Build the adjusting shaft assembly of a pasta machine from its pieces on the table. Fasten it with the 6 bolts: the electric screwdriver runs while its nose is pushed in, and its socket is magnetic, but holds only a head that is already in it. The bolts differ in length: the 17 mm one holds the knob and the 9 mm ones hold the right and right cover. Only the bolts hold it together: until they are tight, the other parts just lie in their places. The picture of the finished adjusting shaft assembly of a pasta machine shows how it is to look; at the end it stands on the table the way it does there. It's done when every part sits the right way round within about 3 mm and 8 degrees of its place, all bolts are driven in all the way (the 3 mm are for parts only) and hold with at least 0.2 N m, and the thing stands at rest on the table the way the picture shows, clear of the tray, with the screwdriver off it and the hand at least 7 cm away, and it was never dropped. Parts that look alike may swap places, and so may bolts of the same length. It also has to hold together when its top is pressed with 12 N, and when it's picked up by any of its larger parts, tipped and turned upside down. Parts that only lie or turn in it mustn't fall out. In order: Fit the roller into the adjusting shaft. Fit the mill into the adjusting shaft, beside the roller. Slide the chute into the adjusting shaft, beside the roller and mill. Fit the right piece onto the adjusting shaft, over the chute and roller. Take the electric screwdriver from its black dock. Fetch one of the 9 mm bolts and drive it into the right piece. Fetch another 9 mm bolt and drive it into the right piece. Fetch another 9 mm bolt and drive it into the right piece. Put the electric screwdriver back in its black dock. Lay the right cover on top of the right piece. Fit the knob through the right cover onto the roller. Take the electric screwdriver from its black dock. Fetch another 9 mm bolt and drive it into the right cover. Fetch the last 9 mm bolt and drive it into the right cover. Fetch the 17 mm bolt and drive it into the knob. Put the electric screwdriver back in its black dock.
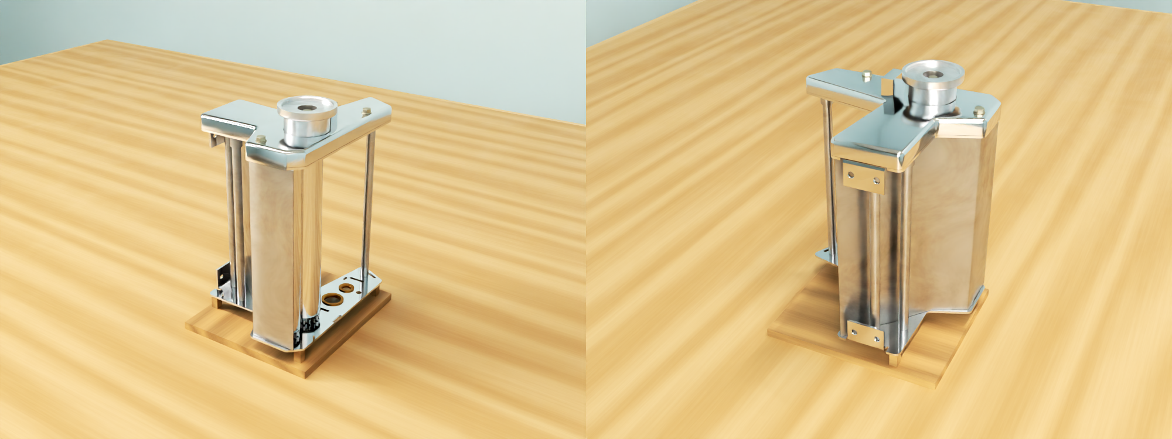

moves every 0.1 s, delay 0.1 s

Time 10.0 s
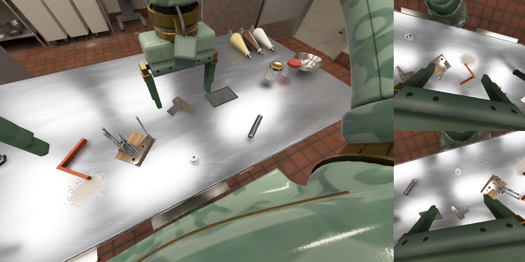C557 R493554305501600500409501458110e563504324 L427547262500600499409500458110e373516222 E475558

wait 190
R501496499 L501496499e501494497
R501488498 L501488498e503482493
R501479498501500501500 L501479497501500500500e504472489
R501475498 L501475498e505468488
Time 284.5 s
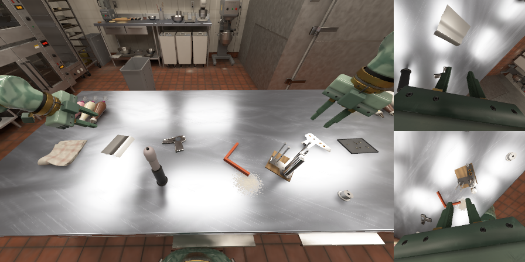C546 R599571326488598513565518426030e632525252 L400589345528583548487454588036e365543250 E500546

R497496535511496509500 L495548489514508510500
R497496534511497508500 L495549489514508511500
R498496531511497508500 L495549491513508511497
R499496528510497507500 L495544492512507510507
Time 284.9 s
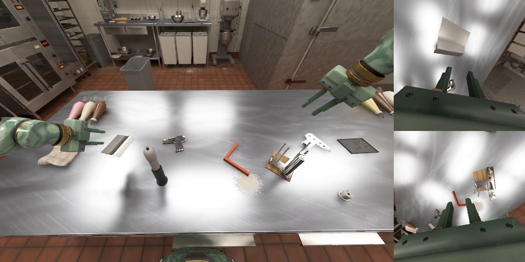C546 R597569340475593526566536434030e631526256 L398610342523576561506437577033e363546243 E500546

R500496523508498506500 L496536493510506508500
R500497514505499503500 L497522495506504505500
hold
R500499501
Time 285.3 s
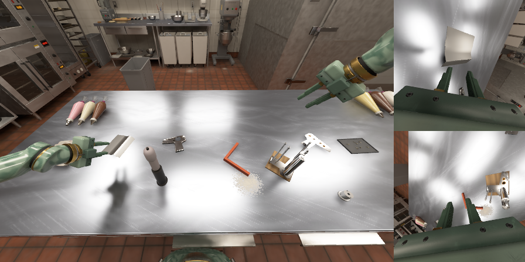C546 R597568348468589534565546439030e630528259 L397622339521571568518429568033e363549242 E500546

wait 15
L500500499
hold
hold
hold
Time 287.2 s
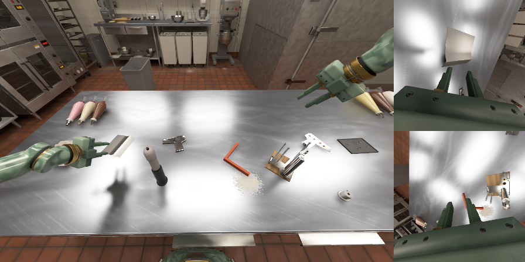C546 R597568349468588534565547440030e629528260 L396623339521571568518429568033e363549242 E500546

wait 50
L500500500
L500507499500500501500
L499517499
L499524499
L498525501500500501500
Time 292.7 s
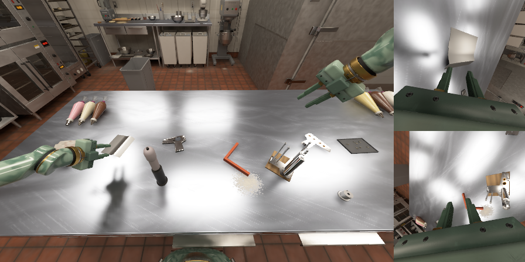C546 R597568349468588534565547440030e629528260 L396627339520571568518429568033e364551243 E500546

L500520504
L502513507e503507511
Re500497499 L503508508
L502506509
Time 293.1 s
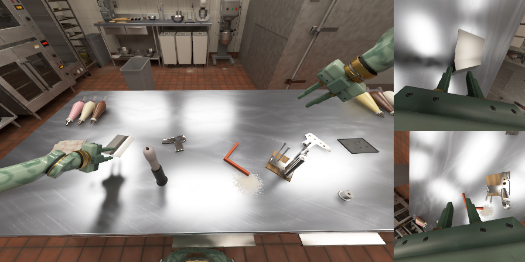C546 R597567348468588534565547440030e629527259 L397634341520571568519429568033e365555246 E500546

L502504507
L501504505
L501501505
hold
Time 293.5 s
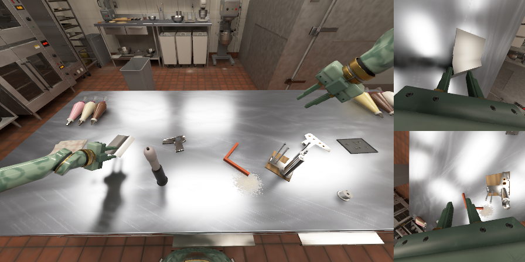C546 R597569349468588534565547440030e629527260 L397637344520571568519429568033e367557250 E500546

hold
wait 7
L500500499
hold
L500500499500501500500
